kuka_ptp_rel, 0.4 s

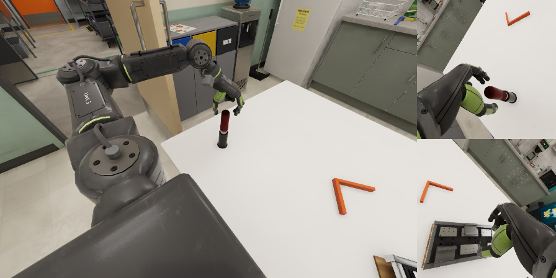R joints 106 74 -91 111 81 -69 29, 485 -327 263, 1 0 -100, 99 17 1, 26, tips 16 19 107, 16 75 107, 6 43 74, -10 40 66, -21 39 59. L joints 87 93 -81 113 98 -62 -12, 398 395 196, -4 4 -100, -86 51 6, 58, tips 15 -10 124, 24 -83 125, 7 -83 125, -10 -41 66, -21 -39 60. Torso joints 367. Base. Head 53 49. Camera 67 63 572, 39 53 -75, 80 -60 0

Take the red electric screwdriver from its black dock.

R: GRIP(25.9)
L: PTP_REL {A1 -5.85, A2 -0.06, A3 -4.53, A4 0.07, A5 -3.29, A6 9.59, A7 -1.08}
L: GRIP(57.5)
